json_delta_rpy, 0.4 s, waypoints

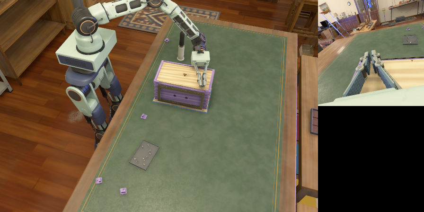R 632 40 947, 30 -92 -26, -95 -31 -1, 6. Base. Camera 738 -1001 2000, -20 60 -77, 95 31 -1

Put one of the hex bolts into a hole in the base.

{"arm": {"position": {"x": 2.2, "y": 0.6, "z": -3.7}, "grip": 0.00}, "base": {"forward": -0.1, "left": 0.2, "turn_left": 0.0}}
